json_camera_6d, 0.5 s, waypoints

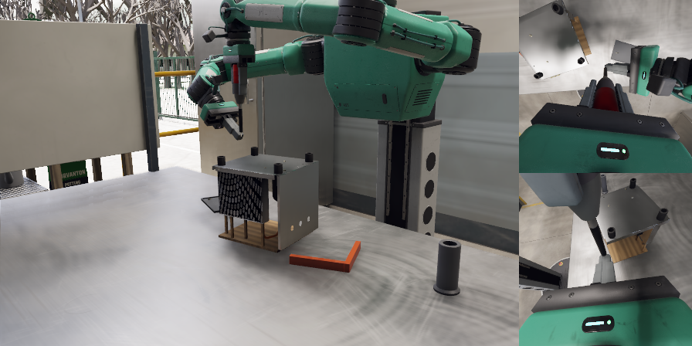R -61 -109 1333, 56 69 -45, -74 18 -64, 0. L -55 -230 1294, 2 97 23, -44 -20 88, 34. Camera 438, -3 -97 -24
{"right": {"position": [-0.061, -0.109, 1.333], "rotation": [0.367, -0.697, -0.617, -0.744, 0.178, -0.644], "gripper": 0.000}, "left": {"position": [-0.055, -0.230, 1.294], "rotation": [-0.897, 0.121, -0.425, -0.442, -0.197, 0.875], "gripper": 0.034}}

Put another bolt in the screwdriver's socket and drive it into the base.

{"right": {"position": [-0.061, -0.109, 1.333], "rotation": [0.365, -0.698, -0.616, -0.746, 0.177, -0.642], "gripper": 0.000}, "left": {"position": [-0.057, -0.231, 1.292], "rotation": [-0.669, 0.197, -0.717, -0.743, -0.139, 0.655], "gripper": 0.024}}
